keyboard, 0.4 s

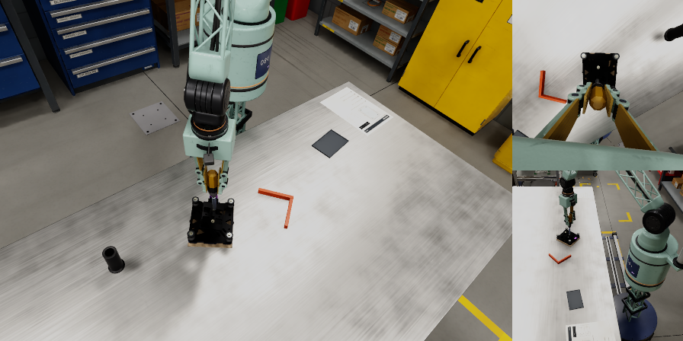R -52 809 614, 3 100 2, -99 2 11, 32. Base. Camera 1011, 7 76 64, 100 -9 0

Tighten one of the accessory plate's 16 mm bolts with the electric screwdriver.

> x32
